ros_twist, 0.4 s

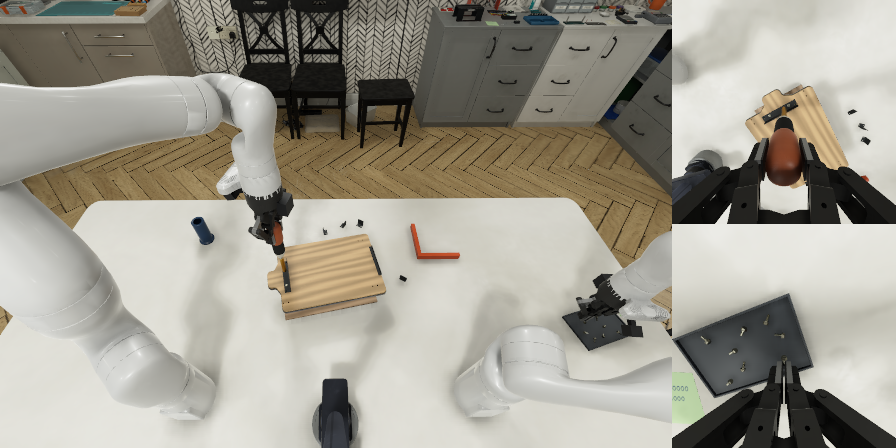R 237 -670 806, 0 0 -100, 8 100 0, 2. L 349 138 1032, 0 0 -100, 95 -31 0, 34. Camera -84 -1 1581, 63 -1 -77, -1 -100 0

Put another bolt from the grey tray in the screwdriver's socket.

right_twist: {linear: {x: 0.000, y: 0.000, z: 0.000}, angular: {x: 0.00, y: 0.00, z: 0.00}}
right_gripper: {position: 0.000}
left_twist: {linear: {x: -0.074, y: -0.015, z: -0.001}, angular: {x: 0.00, y: 0.01, z: 0.00}}
left_gripper: {position: 0.000}
